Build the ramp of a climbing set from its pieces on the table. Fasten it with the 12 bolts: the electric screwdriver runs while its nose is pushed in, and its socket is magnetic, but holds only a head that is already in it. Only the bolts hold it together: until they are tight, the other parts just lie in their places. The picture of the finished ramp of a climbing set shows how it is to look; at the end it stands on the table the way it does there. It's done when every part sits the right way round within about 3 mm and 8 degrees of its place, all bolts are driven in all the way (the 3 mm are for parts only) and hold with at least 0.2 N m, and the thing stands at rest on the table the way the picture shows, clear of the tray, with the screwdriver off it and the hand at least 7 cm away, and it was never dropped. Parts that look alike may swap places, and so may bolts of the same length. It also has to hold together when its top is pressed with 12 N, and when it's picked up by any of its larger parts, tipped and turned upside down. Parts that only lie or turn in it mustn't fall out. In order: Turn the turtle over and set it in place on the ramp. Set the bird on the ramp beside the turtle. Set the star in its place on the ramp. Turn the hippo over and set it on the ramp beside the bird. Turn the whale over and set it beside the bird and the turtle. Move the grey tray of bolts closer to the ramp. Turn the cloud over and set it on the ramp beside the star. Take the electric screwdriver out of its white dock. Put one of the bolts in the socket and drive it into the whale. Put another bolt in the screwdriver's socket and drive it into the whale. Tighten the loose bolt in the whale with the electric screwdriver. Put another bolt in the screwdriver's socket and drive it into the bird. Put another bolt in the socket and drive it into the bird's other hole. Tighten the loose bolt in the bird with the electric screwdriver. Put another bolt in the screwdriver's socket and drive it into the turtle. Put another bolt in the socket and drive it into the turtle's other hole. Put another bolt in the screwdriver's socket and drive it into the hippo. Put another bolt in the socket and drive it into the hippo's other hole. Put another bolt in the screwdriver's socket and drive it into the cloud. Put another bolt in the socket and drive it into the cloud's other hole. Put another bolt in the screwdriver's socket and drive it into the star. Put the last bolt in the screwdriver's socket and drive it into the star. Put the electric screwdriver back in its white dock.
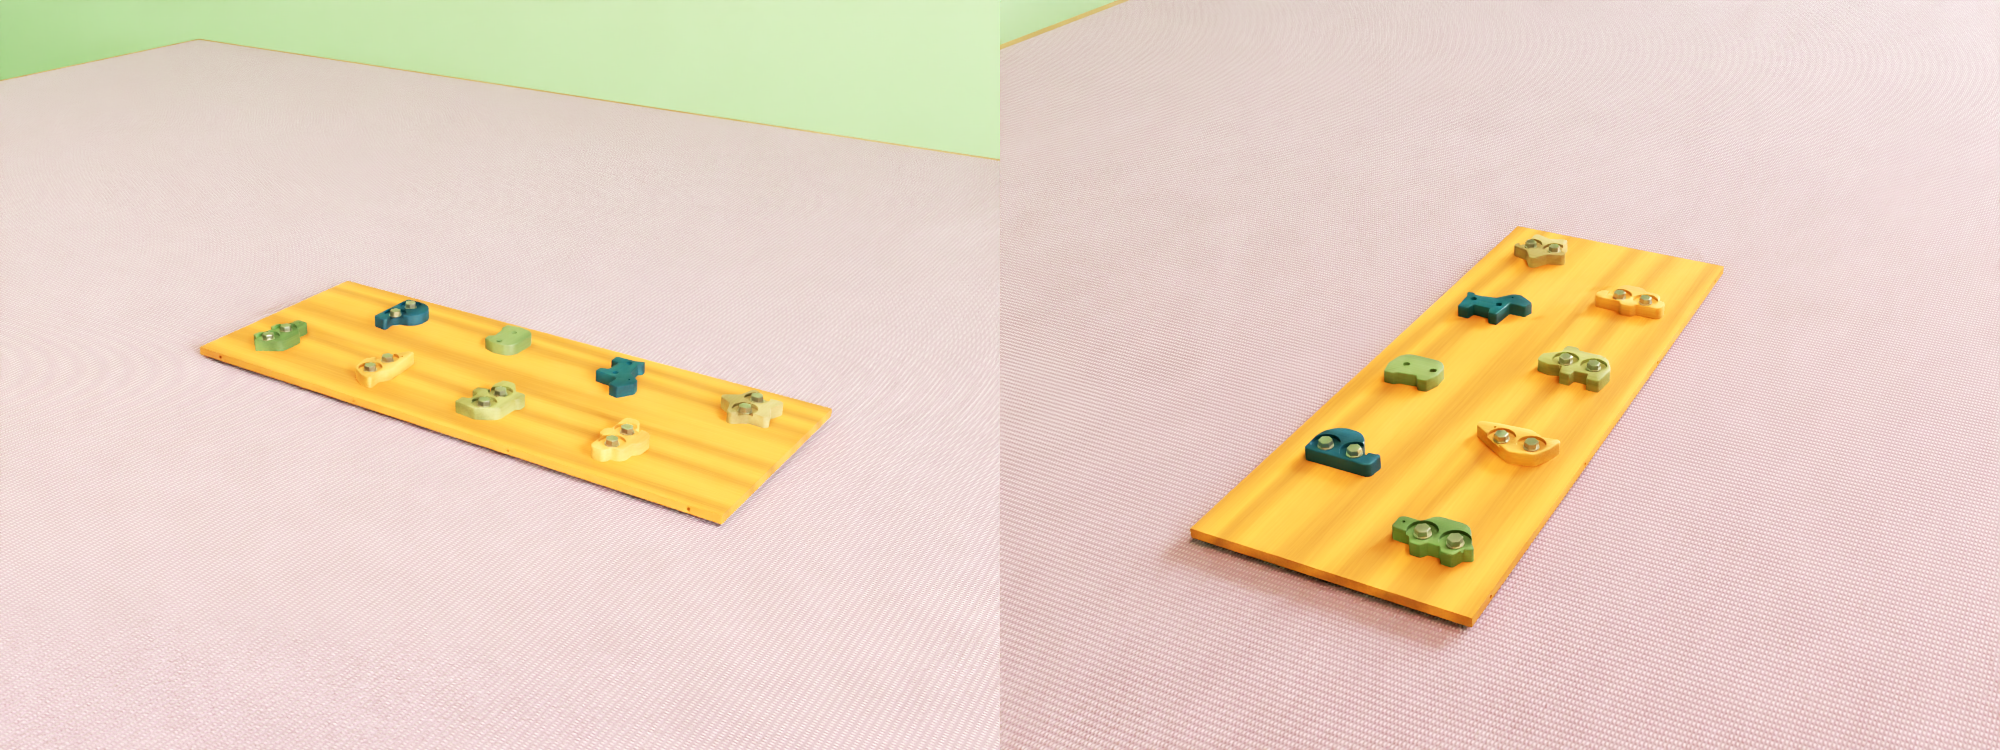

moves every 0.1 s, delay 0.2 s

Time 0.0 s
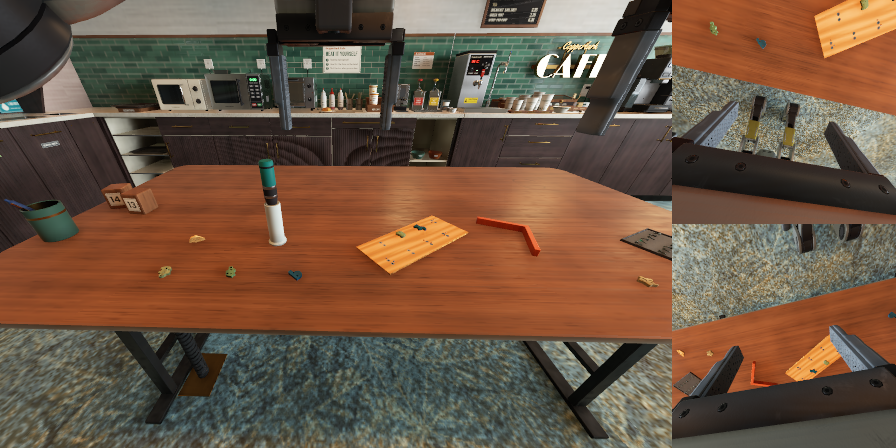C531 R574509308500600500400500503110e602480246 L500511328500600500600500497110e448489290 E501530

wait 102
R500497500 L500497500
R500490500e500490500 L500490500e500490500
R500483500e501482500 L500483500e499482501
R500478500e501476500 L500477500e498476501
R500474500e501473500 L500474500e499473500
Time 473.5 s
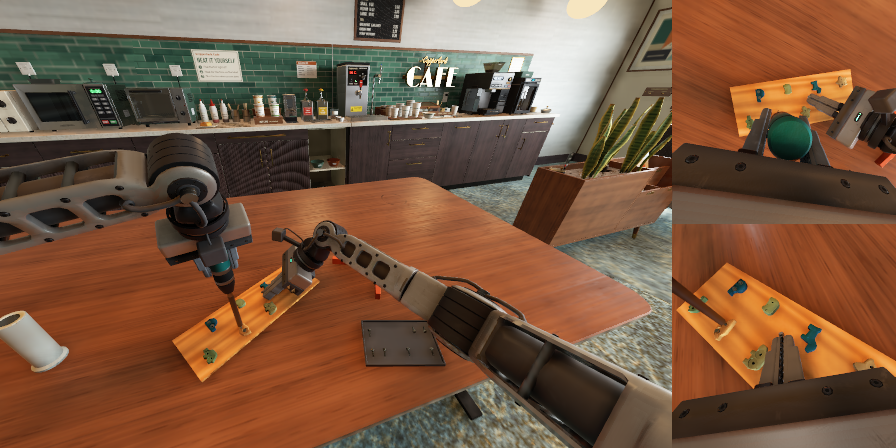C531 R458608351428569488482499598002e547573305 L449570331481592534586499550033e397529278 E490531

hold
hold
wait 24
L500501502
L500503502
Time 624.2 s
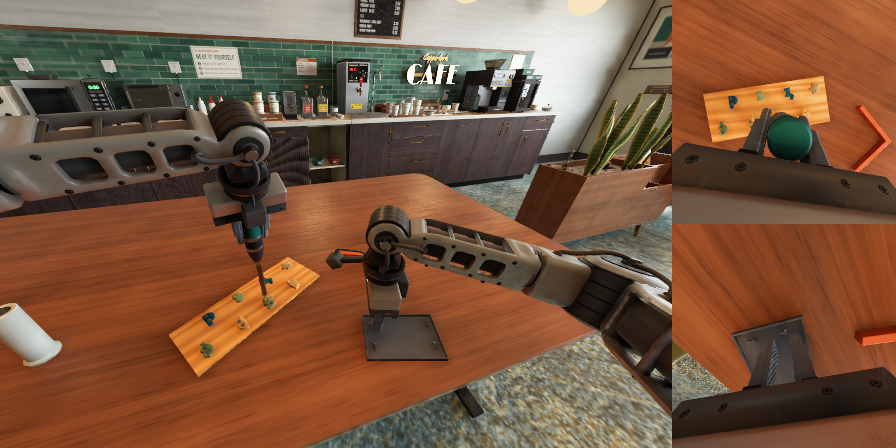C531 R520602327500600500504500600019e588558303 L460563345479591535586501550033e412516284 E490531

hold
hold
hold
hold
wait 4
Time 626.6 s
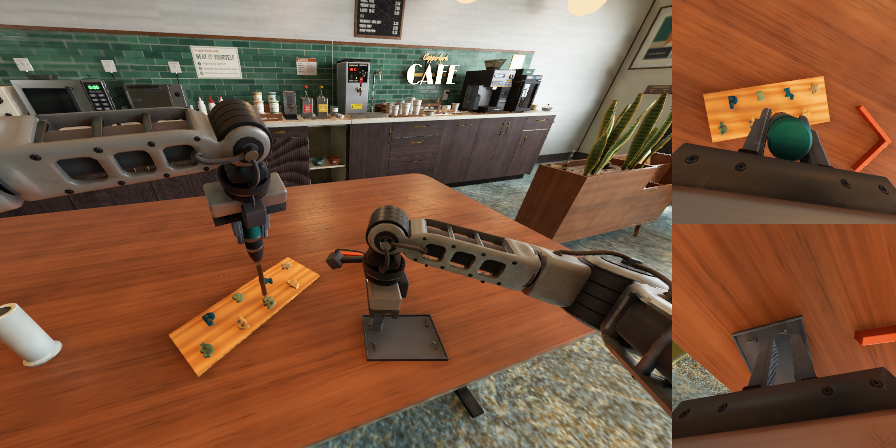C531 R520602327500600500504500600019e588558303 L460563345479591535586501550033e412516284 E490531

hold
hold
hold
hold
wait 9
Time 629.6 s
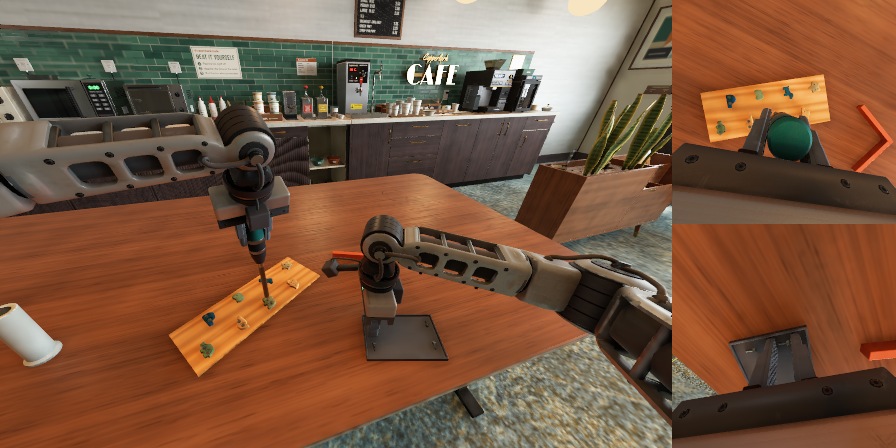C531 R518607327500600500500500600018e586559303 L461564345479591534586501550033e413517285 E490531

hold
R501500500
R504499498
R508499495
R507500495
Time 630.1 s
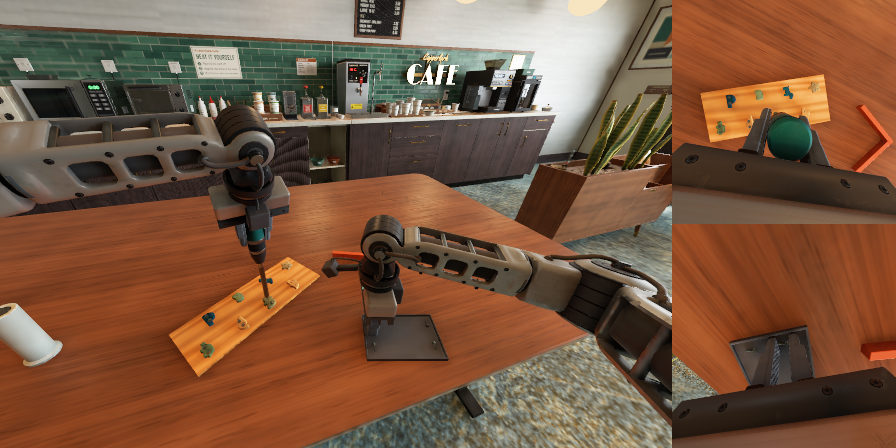C531 R518606326500600500500500600014e586559303 L461564345479591534586501550033e413517285 E490531

R503501497500500500505
hold
R501500499
hold
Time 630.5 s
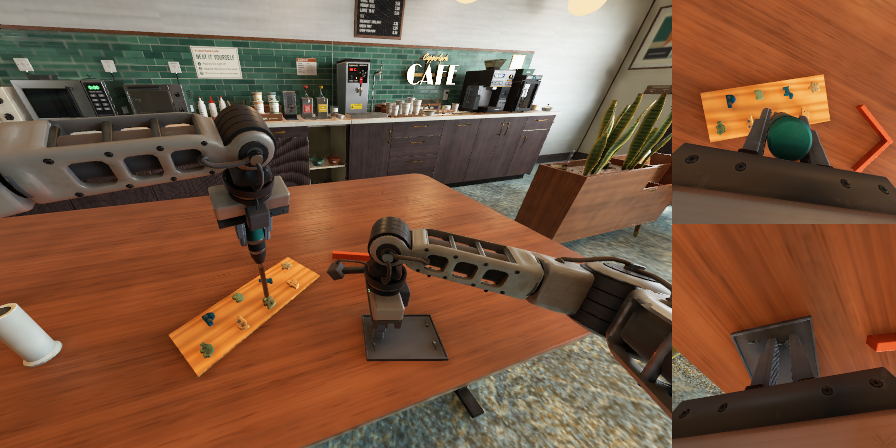C531 R521606325500600500500500600019e589559302 L461564345479591534586501550033e413517285 E490531

hold
hold
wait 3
Le499508502
hold
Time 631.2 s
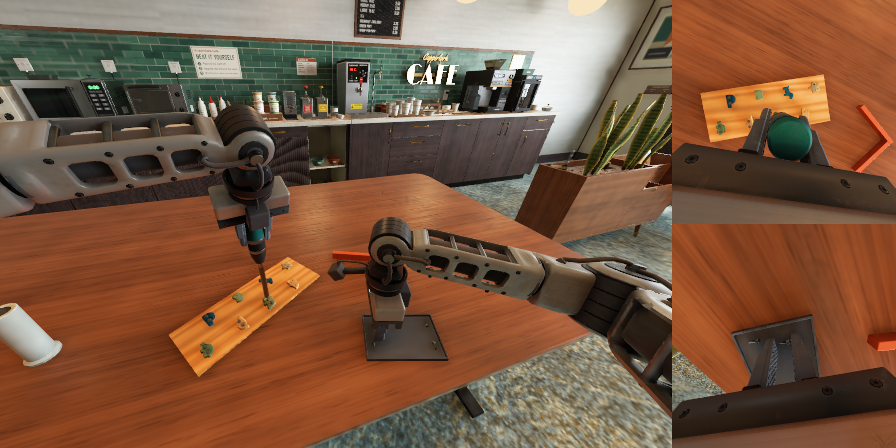C531 R521606325500600500500500600019e589559302 L461564345479591534586501550033e413517285 E490531

hold
R500500500500504500500
R500499500500509500500
R500497500500518500500
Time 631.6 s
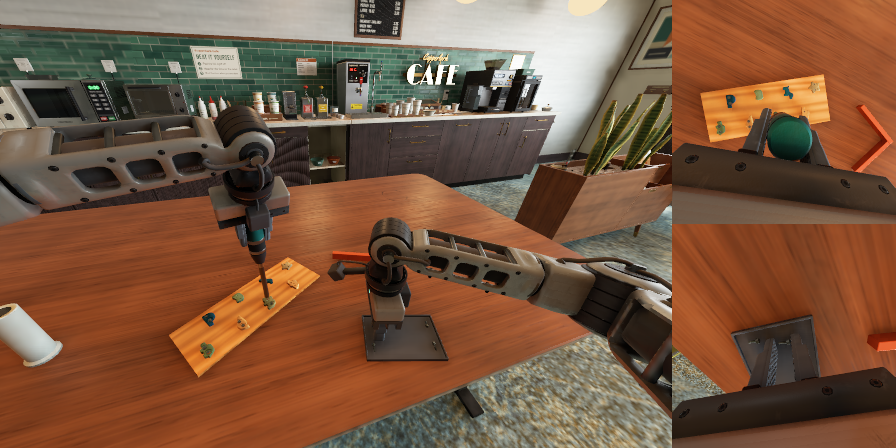C531 R521607325500600500501500600019e589559302 L461565345479591534586501550033e413519286 E490531

R500495500500528500500
R500495500500534500500
R500495499500536500500
R500495499500537500500
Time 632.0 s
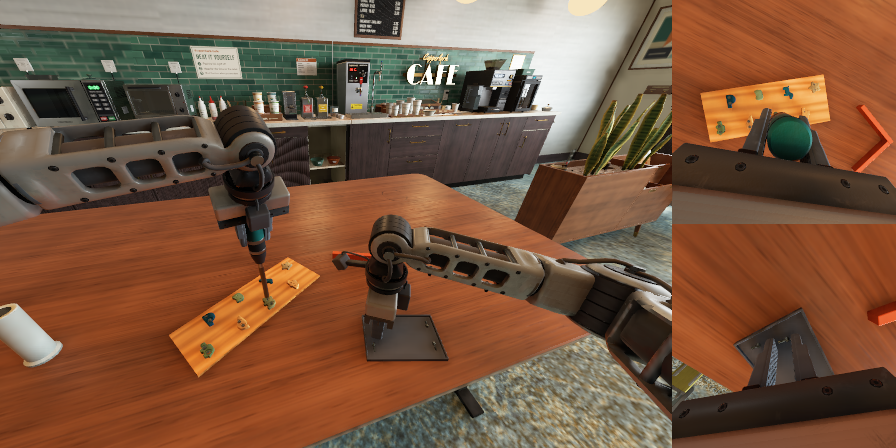C531 R521605325500600500533500594019e589560302 L461565345479591534586501550033e413519286 E490531

R500496499501537500497
R500497498500537500508
R499498496500537500497e501497501
R499500495500536500500
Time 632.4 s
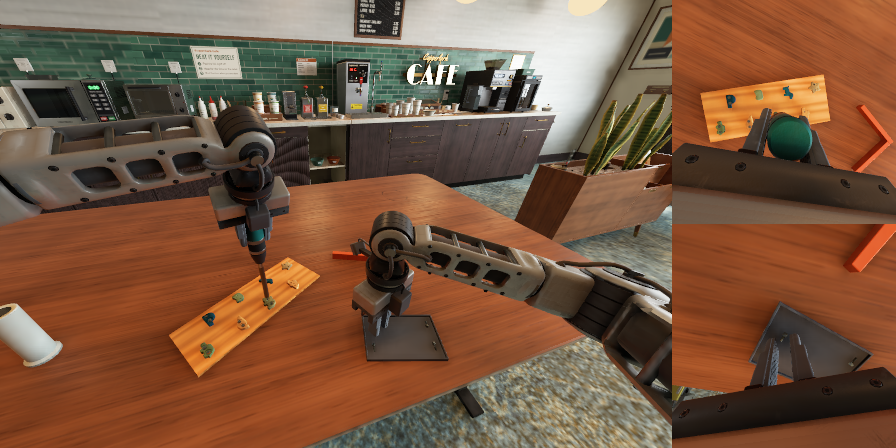C531 R521603324500600501579500562017e588561302 L461565345479591534586501550033e413519286 E490531

R499500495500535500497
R500499496500528500500
R500499497500519500497
R500500499500510500500
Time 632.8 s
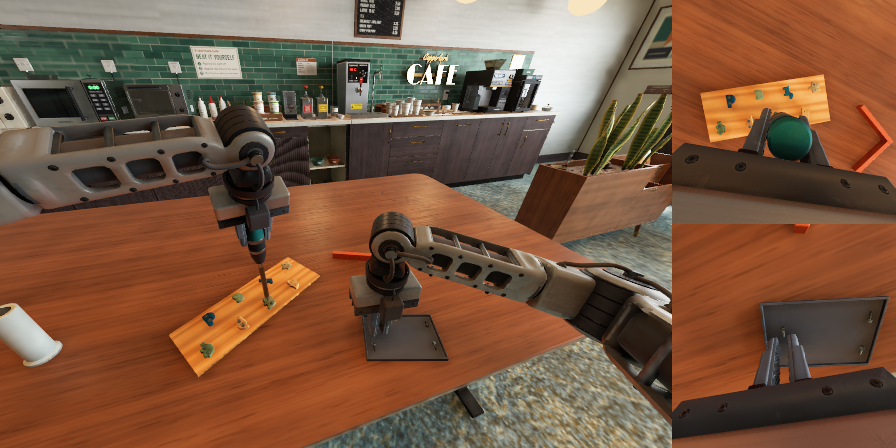C531 R520603322500600500599500513011e588561301 L461564345479591534586501550033e413519286 E490531

R500500500500503500503
hold
hold
hold
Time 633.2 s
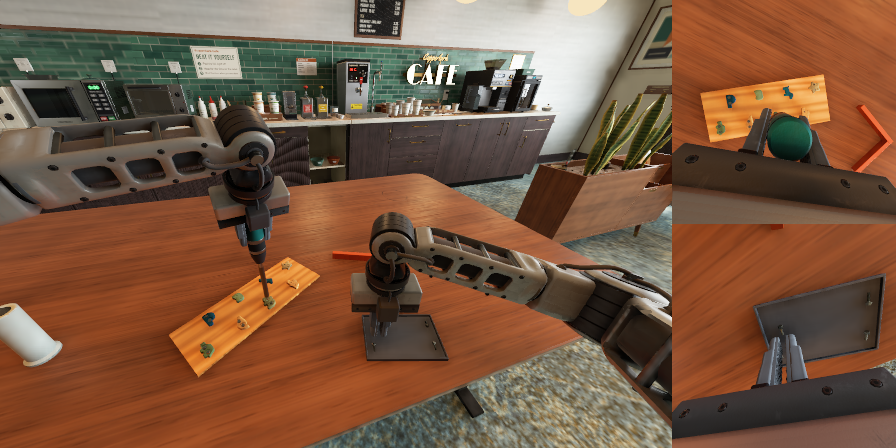C531 R520603322500600500600500499008e588562301 L461564345479591534586501550033e413519286 E490531

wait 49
R500502500500499500500
R499506502500498500500
R500508503499498500500
R500508501
R500507500
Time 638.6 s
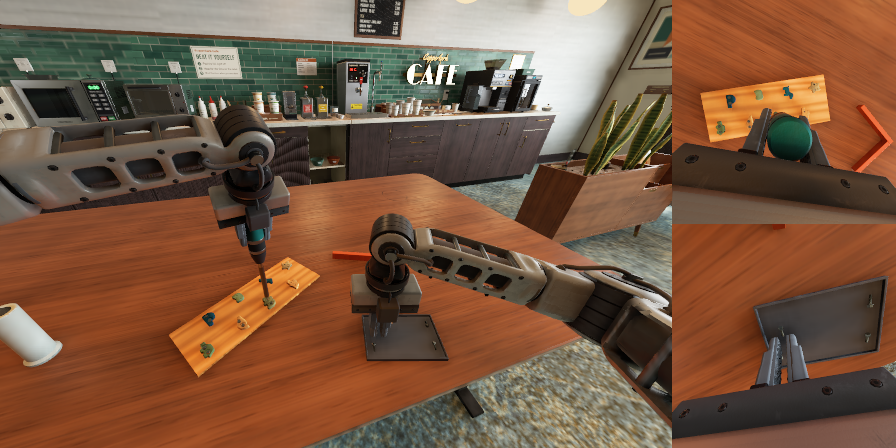C531 R520604322500600500600500501008e588562301 L461564345479591534586501550033e413519286 E490531

R500504500
R500502500
hold
R500502500500500500497
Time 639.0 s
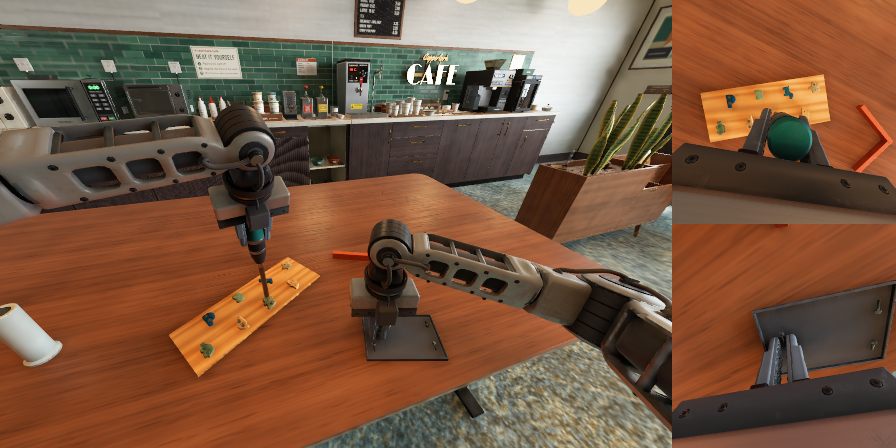C531 R520607323500600500600500502009e588563301 L461564345479591534586501550033e413519286 E490531

hold
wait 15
R500498500
R500491499500499500500
R494484503500492503500
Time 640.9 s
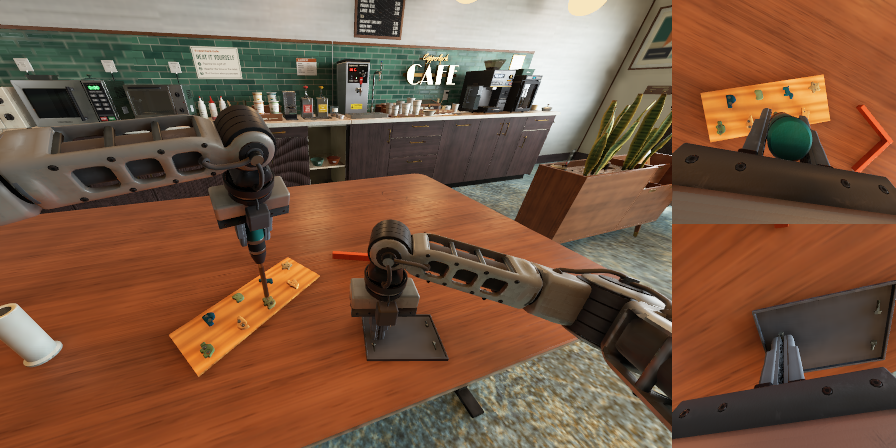C531 R520607323500600500600500502003e588563301 L461564345479591534586501550033e413519286 E490531

R484483509500480509500
R472487516500470514500
R463493521502465517500
R457497524504464518500
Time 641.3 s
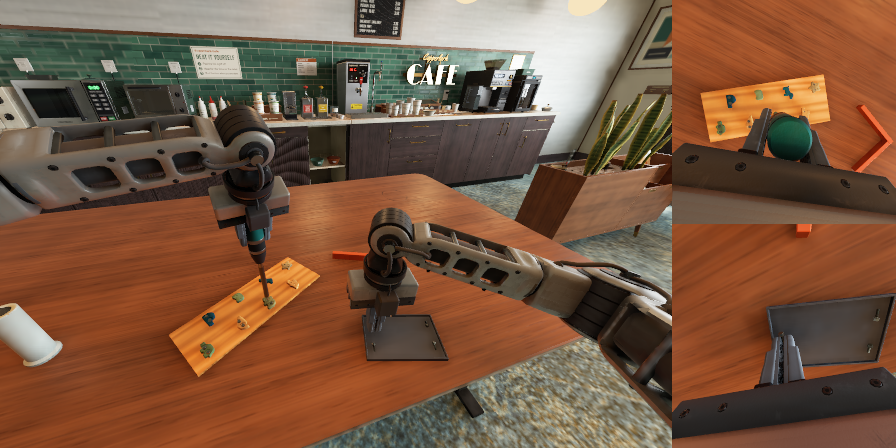C531 R517601324494600499598506517003e587561302 L461564345479591534586501550033e413519286 E490531

R455497525507464519500
R455497525510465519500
R456498526512466519500
R455498528514467520500
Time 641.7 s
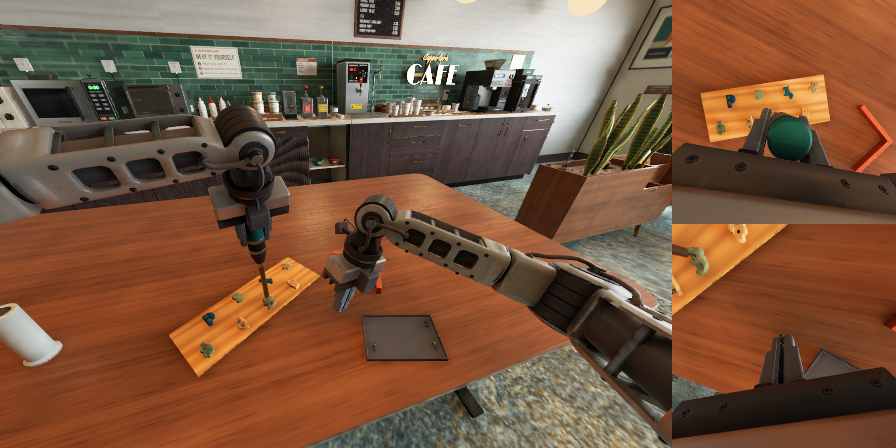C531 R499599334469595494571527566003e579562306 L461564345479591534586501550033e413519286 E490531

R454497528516468521500
R456496527518469521500
R459497526519471521500
R467502521517478517500
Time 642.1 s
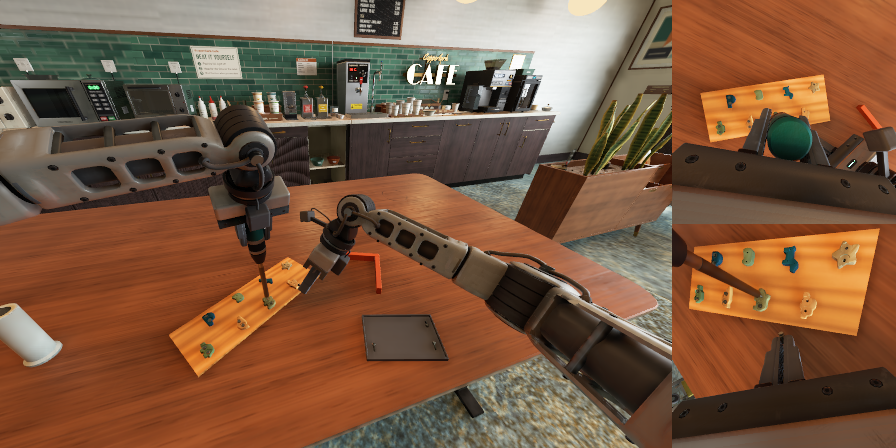C531 R479598346446584490520524595003e565564308 L461564345479591534586501550033e413519286 E490531

R479508513511488510500
R489512506505495505500
R495513502
R499512500
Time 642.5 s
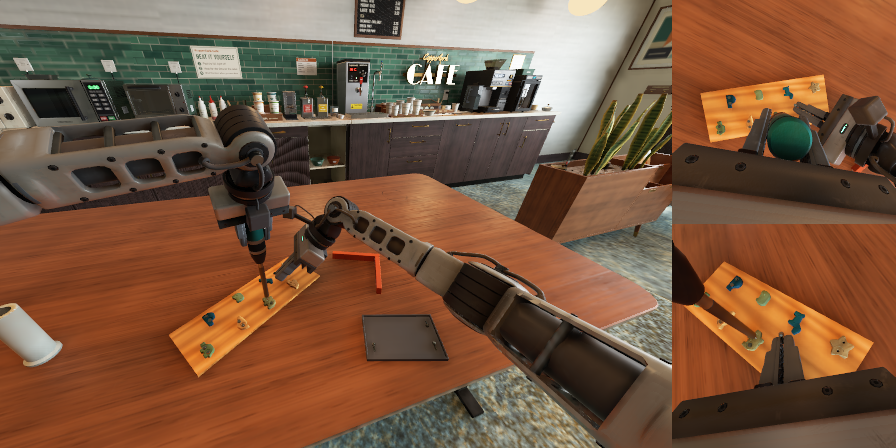C531 R465599355431571487484502599003e552565309 L461564345479591534586501550033e413519286 E490531

R500510500
R501509500
R501508500
R502510500500500499500
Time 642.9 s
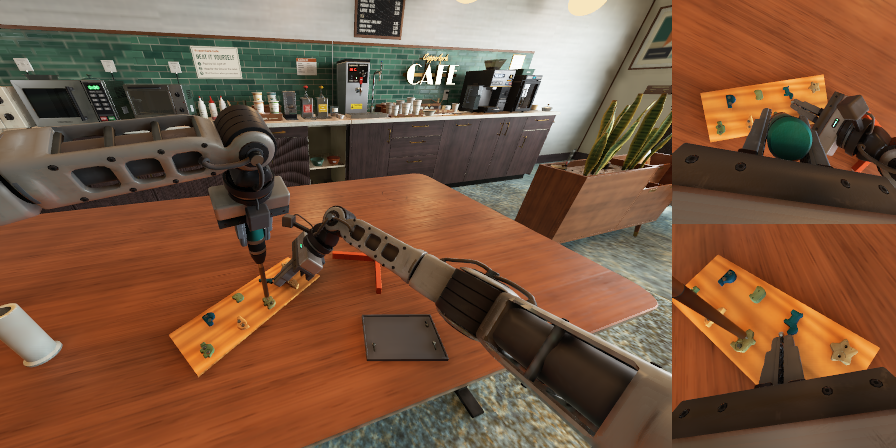C531 R464604356430570488483500598003e550567308 L461564345479591534586501550033e413519286 E490531

hold
hold
hold
hold
hold
